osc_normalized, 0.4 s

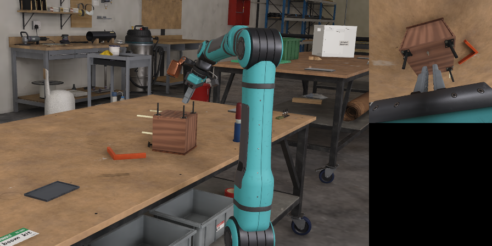R 548 -386 219, 42 8 -91, -19 98 0, 12. Base. Camera -501 1337 555, 51 -83 -21, -85 -53 3

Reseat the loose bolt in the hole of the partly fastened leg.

[-0.021, 0.001, -0.102, 0.077, -0.354, 0.015, 0.79, 0.000, 0.000, 0.000]
